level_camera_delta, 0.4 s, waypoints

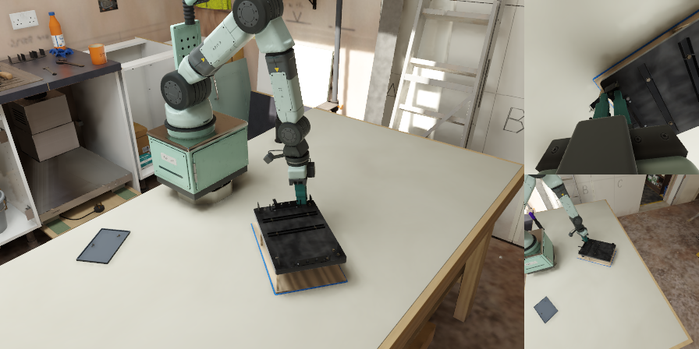R 95 747 1154, 10 99 -1, -17 0 -99, 12. Camera 838, -2 50 87, 100 3 0

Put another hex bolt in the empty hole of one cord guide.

R500495500500500500500
